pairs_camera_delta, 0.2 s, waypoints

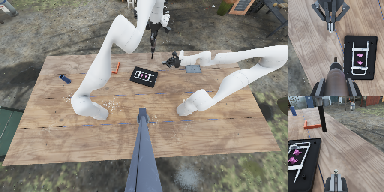R 193 -302 874, -83 -10 55, 36 -85 39, 2. L 69 -394 693, 1 37 93, -30 89 -35, 34. Camera 800, 0 -36 -93

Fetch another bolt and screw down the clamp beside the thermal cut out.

R: position x=-54 y=-5 z=+0 rotation rx=+5.5 ry=-8.3 rz=+2.1 grip=-1 | L: position x=+0 y=+0 z=-1 grip=-34
